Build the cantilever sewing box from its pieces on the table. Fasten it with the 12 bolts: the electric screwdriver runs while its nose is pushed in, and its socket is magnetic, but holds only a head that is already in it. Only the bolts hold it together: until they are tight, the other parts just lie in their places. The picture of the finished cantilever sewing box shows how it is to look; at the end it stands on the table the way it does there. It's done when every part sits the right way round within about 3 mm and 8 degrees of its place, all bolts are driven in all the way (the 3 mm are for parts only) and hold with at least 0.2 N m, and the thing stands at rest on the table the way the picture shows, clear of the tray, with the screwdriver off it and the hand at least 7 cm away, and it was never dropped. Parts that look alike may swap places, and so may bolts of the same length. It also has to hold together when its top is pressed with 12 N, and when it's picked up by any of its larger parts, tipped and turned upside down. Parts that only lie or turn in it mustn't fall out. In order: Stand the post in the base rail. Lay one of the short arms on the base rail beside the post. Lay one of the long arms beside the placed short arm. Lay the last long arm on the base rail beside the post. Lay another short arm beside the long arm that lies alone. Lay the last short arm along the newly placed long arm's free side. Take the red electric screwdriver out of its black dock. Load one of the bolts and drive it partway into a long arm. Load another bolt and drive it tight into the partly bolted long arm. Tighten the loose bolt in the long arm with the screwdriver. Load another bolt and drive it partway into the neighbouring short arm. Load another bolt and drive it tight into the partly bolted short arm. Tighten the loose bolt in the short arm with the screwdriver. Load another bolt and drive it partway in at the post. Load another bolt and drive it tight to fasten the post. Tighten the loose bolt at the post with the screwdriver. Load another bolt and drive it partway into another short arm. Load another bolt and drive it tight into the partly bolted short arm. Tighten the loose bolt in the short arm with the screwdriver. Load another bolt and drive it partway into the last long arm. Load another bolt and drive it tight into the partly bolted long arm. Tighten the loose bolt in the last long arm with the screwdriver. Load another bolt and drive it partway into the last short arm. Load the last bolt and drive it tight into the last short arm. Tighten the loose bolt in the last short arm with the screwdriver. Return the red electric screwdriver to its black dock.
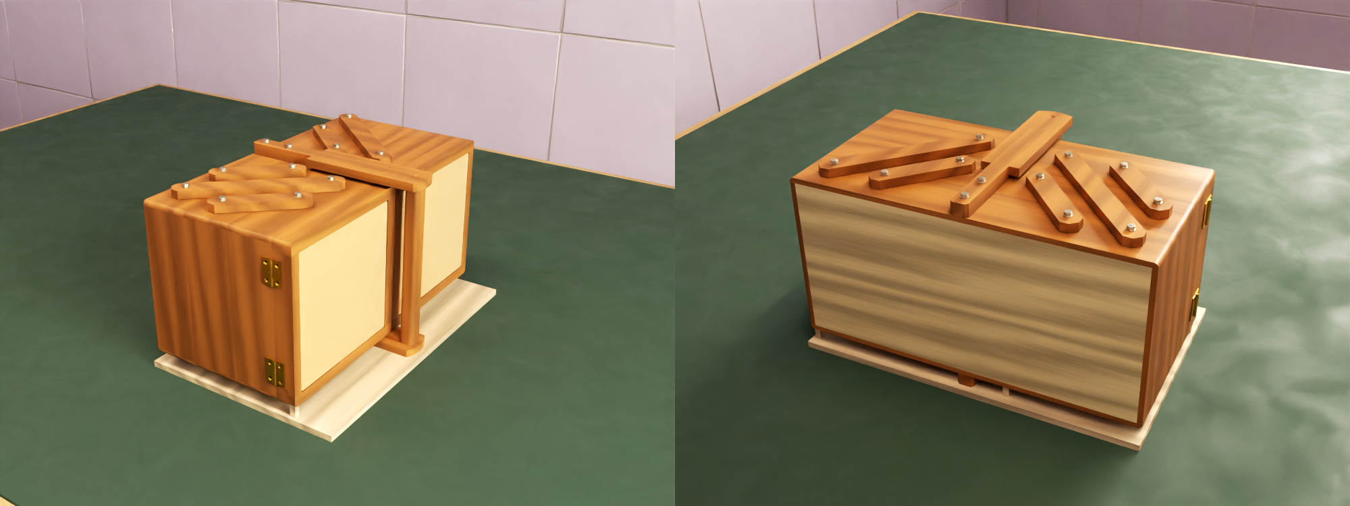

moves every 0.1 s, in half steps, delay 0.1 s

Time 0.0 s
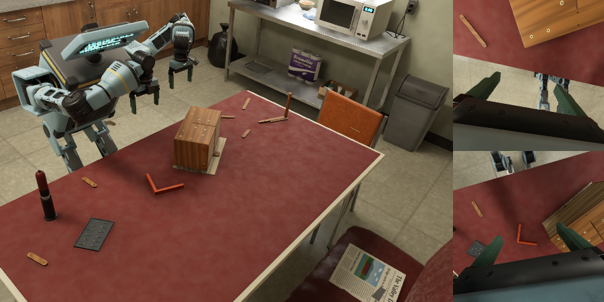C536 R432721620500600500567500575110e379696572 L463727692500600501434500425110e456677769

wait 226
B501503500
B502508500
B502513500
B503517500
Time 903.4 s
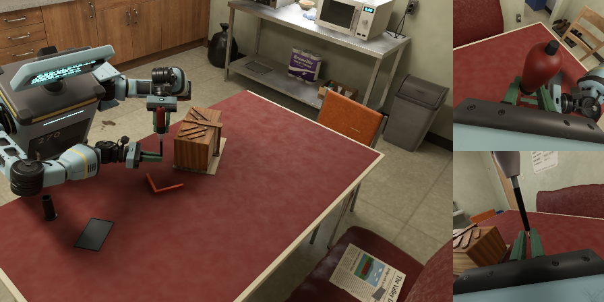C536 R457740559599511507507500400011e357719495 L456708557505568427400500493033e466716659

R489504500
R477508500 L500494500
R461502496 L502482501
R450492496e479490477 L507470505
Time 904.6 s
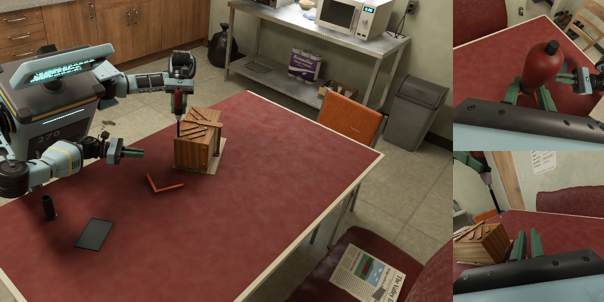C536 R440735558599511507507500400011e349714487 L471701583502572430400500497033e460713678

L531516599494496500500
L527522593494496500500e418468604
L520534578494496498500e416462586
L515544561494496498500
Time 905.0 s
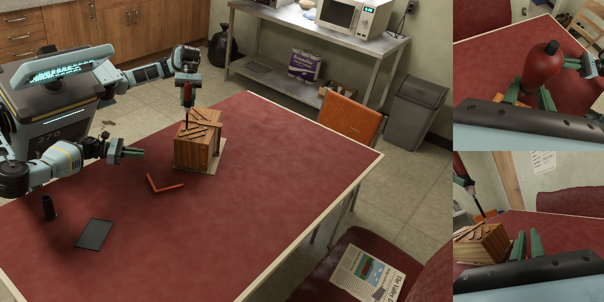C536 R440735558599510507507500400011e349715487 L478705605503569428400500495033e445708702

L506538534
L502532511
L501518498
hold
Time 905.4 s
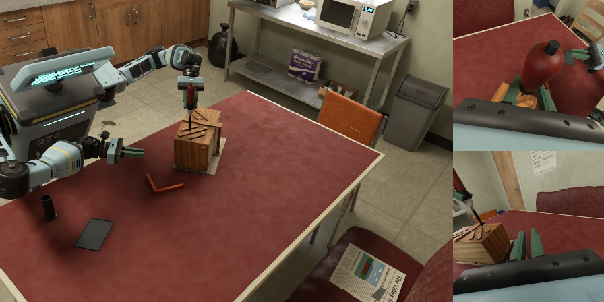C536 R440735558599510507507500400011e349715487 L480712613505567426400500494033e433702711

hold
hold
hold
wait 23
L502502501
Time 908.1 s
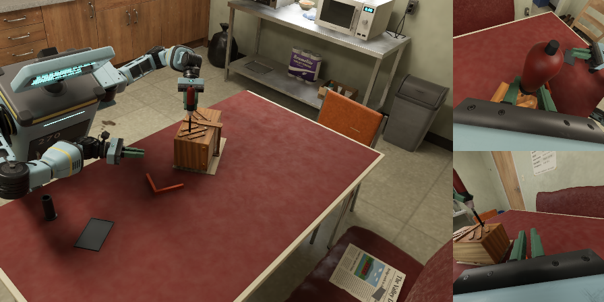C536 R440735558599510507507500400011e349715487 L480714613505568426400500494033e433702711

L506504500
L506504500
L504504500
hold
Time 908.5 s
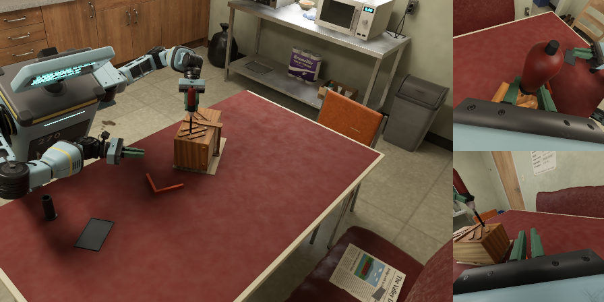C536 R440735558599510507507500400011e349715487 L481715613505567426400500494033e434702711

L500502500
L500502500
L500502500
hold
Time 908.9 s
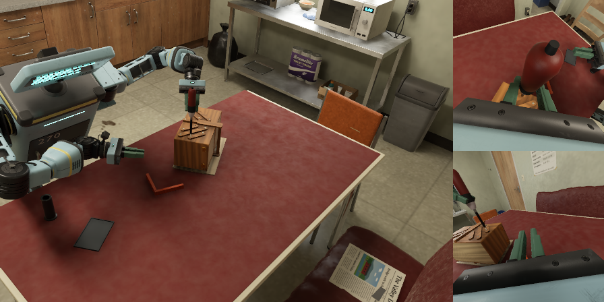C536 R440735558599510507507500400011e349715487 L482716613505567426400500494033e434702711

L502500501
hold
L499500502
hold
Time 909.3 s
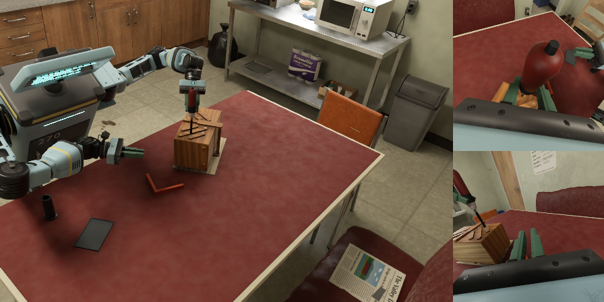C536 R440735558599510507507500400011e349715487 L482716613505567426400500494033e434702711

L497498501
hold
L499496497
hold
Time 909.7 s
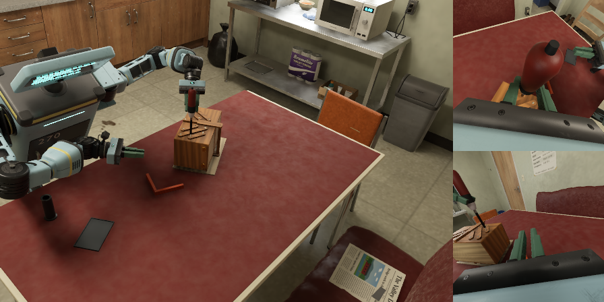C536 R440735558599510507507500400011e349715487 L482716613505568426400500494033e433702711

L501498498
hold
hold
L499500502
hold
